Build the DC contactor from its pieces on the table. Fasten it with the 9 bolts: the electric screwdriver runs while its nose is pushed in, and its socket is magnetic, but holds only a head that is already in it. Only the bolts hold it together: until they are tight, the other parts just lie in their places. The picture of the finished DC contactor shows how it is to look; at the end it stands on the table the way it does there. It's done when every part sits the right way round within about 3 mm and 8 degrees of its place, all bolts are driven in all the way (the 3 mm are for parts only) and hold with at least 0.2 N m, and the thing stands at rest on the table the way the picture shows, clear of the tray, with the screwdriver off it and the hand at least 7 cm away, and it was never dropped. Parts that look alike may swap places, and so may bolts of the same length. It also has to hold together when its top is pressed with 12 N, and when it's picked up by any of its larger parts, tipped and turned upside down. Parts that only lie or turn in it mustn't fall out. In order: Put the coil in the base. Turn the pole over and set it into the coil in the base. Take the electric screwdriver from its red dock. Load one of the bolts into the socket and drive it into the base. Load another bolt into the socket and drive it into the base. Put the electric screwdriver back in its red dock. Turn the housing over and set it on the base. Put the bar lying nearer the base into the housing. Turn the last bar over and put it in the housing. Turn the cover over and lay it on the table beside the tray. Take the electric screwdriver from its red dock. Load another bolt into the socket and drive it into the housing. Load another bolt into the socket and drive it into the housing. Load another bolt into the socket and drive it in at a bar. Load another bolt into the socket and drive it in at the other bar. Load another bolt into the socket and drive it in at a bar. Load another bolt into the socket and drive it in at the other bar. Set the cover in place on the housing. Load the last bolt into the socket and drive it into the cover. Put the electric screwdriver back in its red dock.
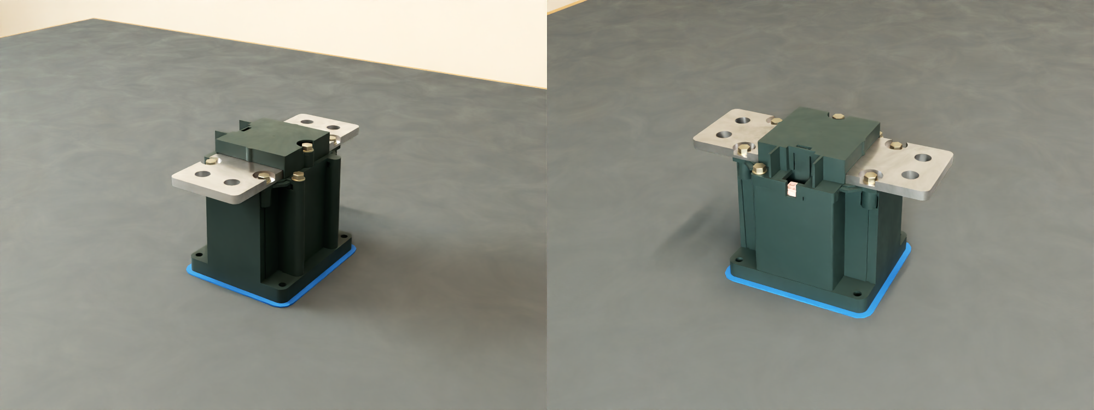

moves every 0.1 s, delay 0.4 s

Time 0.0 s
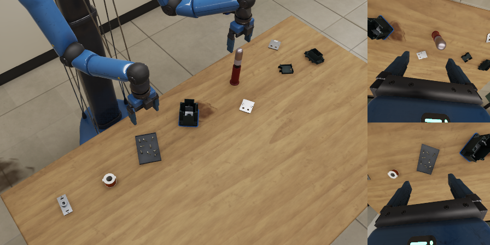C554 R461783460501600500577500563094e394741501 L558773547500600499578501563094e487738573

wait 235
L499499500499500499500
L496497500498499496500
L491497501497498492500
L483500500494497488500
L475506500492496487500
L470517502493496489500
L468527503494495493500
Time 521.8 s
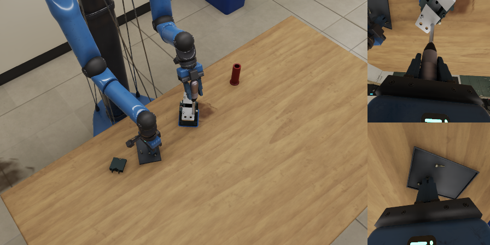C554 R464842455502600502433500574003e408767510 L510789488519588457591500540039e476771582

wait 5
L500504500
R500498500
R501495500 L500502501
R501489500 L500499501
R501483500 L501496500
R500480501502504499500 L501490500
R501480502504510497500 L500482500
R502486504506517494500 L496475498
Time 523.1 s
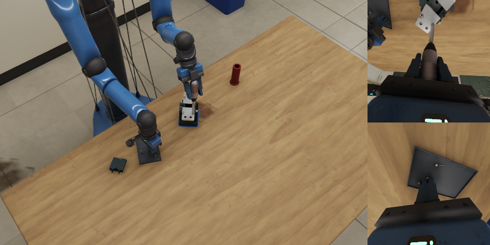C554 R464840455502600502433500574003e408767510 L510788488519588457591500540039e476770581

R503492505508523492500 L490475494
R504496505510526491500 L482480487
R505498504511527491500 L474487480
R505499504513528492500 L468492475
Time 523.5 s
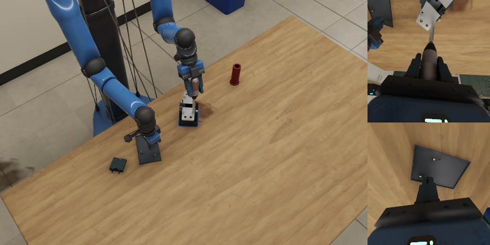C554 R465832455506600505441499581003e407768511 L510783488518589457591500540039e477770579

R505498505515528493500 L464495473
R505497505516527494500 L464496475
R504497505516527494500 L466497477
R504497505517526495500 L474499482
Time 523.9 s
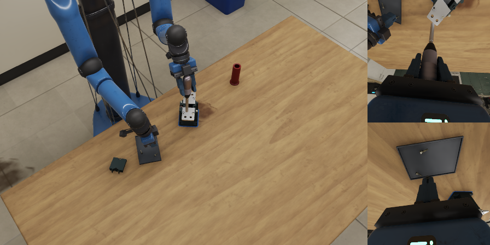C554 R467830457523596515478490597003e404768511 L501776481519589458591500540039e476768572

R505497505518525495500 L483503489
R505497505519525496500 L492506495
R504498505521524497500 L497508499
R504497505522523497500 L500506501
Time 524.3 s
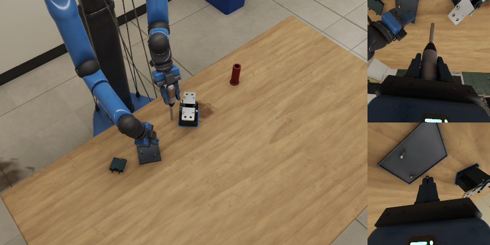C554 R469829459540588524517466593003e401769511 L486775470519589458591500540039e472765563

R504496504522523498500 L500503501
R504496504522522499500
R504496504523521498500
R504497504525521498500
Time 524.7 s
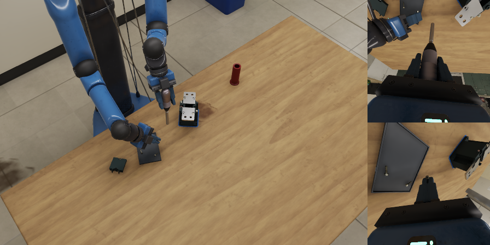C554 R471828461556577532546439565003e399769511 L483778467518589457591500540039e470764562

R504497503525520499500
R503496503525519500500
R503496504526518500500
R503496503527517499500
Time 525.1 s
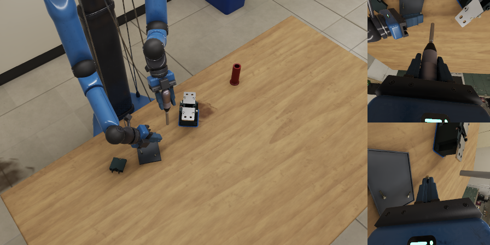C554 R472827463569563536559422521003e397769511 L483779467518589457592500540039e470764563

R503496502527516499500
R503496502527515500500
R503496503528515500500
R503496503529514499500
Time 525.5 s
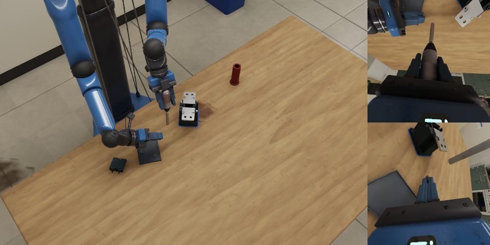C554 R474826464580547536558423472003e396770511 L483779467518589457592500540039e470764563

R503497503529513499500
R502497502529512500500
R502497503529511499500
R504496504525510499500
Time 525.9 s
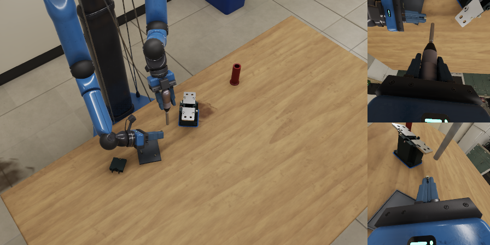C554 R475824465589532533546445430003e395770511 L483779467518589457592500540039e470764563

R507495506520507499500
R510495508513504500500
R511495509507502500500
R509495508
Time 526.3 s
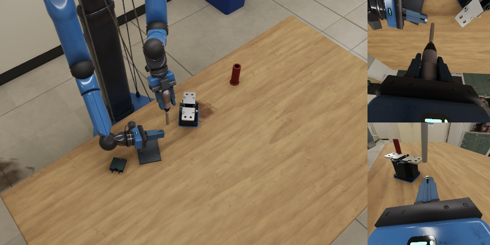C554 R477823466595517527530482406003e395770512 L483779467518589457592500540039e470764563

R505497505
R502499502
hold
hold
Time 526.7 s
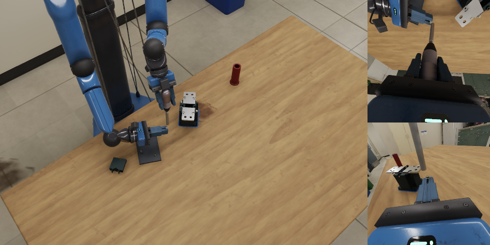C554 R481821470596512524524499403003e395771515 L483778467518589457592500540039e470764563

hold
hold
hold
hold
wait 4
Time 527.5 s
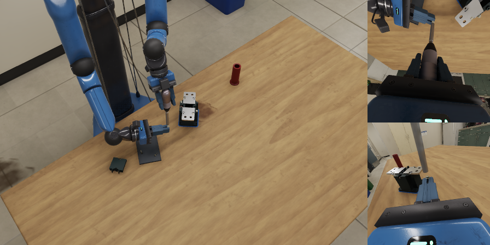C554 R482820471596512524525499403003e394771516 L483779467518589457592500540039e470764563

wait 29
L500500500
L500502501
L500504501
L500504500
L500503500
L500501501
L500501501
hold
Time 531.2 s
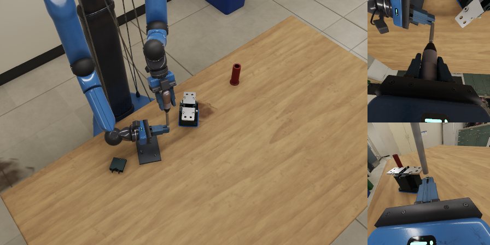C554 R482820471596512524525499403003e395771516 L483780467518589457592500540039e470765563

L500500500
L499501500
hold
L500500501
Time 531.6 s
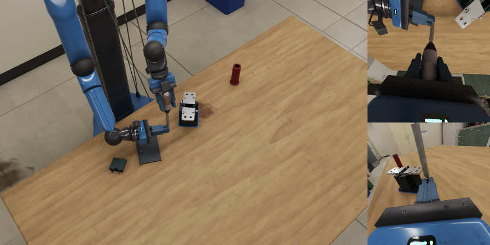C554 R482820471596512524525499403003e395771516 L483781467518589457592500540039e470765564

R500498500
L500500501
hold
hold
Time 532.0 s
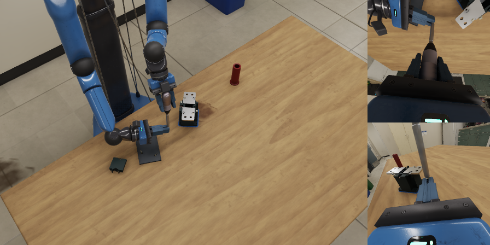C554 R482821471596512524524499403003e394771516 L483782467519589458591500540039e470765564

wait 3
L500501501
L500502501
L499503501
L499504501
L500504501
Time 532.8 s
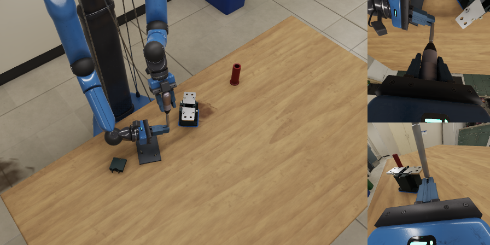C554 R482820471596512524525499403003e394771516 L483782467518588457592500540039e470765564

L500505500
hold
hold
hold
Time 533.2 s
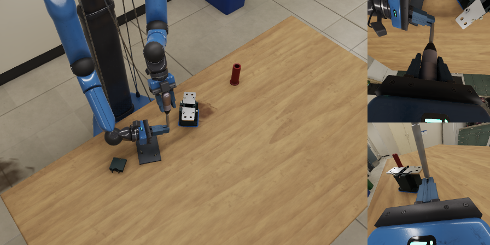C554 R482821470596512524524499403003e394771516 L483782467519588457591500540039e470765564

L499501501
R500498501 L499500501
L499499501
hold
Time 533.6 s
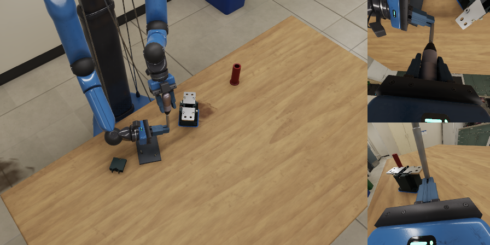C554 R482821470596512524524499403003e394771516 L483783467519588457591500541039e470765564

L499500500
hold
hold
hold
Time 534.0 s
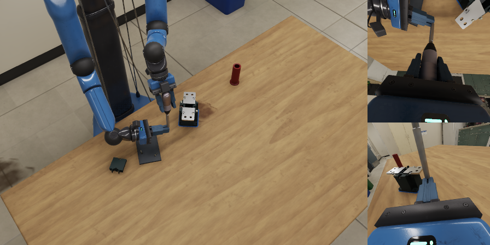C554 R482820471596512524525499403002e394771516 L483783467519588457591500540039e470765564

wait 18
R500499500500501500514
R500499500500500500509
hold
hold
hold
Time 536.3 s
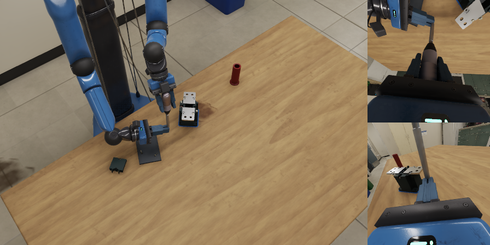C554 R482820471596512524524499403002e394771516 L483783467519588457592500540039e470765564

L500499500
hold
R497499500 L500497500
R494499499 L500494501
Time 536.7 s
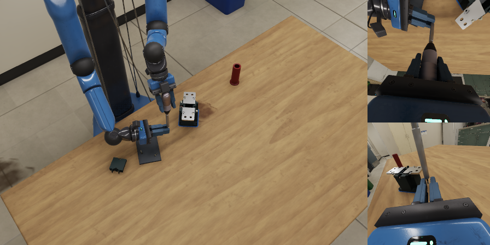C554 R482820470596512524524499403011e394771516 L483783467519589458592500540039e470765564

R489499498498500500500 L503490504
R487499497494499500500 L505487507
R489500497486496499500 L511488516
R492501497479493499500 L517491526499501500500
R496501497473490500500 L522495535499502500500
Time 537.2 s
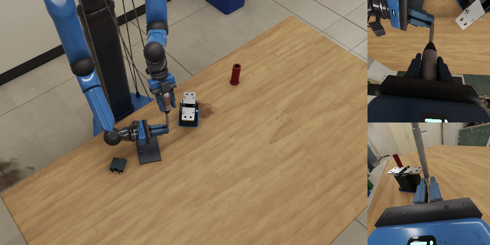C554 R481820470596512524525499403011e394771516 L483782467518589458592500540039e470765564

R499502497470489500500 L525498539
R500503498469488499500 L528499540
R499504498469487498500 L528498540500500499500
R499503497470486498500 L527498540
